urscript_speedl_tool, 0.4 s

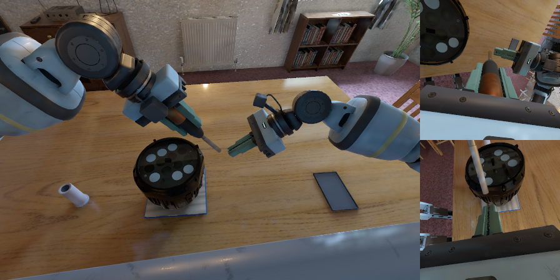R 63 383 295, -76 65 -10, -12 0 99, 2. L -45 273 279, 57 82 8, 81 -57 10, 30. Base. Camera 629, 0 75 66, 100 0 0

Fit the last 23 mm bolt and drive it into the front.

speedl(in_tool([-0.006, -0.001, -0.007, 0.00, 0.00, 0.00]), a=5) # right
rq_move(255) # right
speedl(in_tool([0.000, 0.000, 0.000, 0.00, 0.00, 0.00]), a=5) # left
rq_move(253) # left
set_base([0.000, 0.000, 0.000])
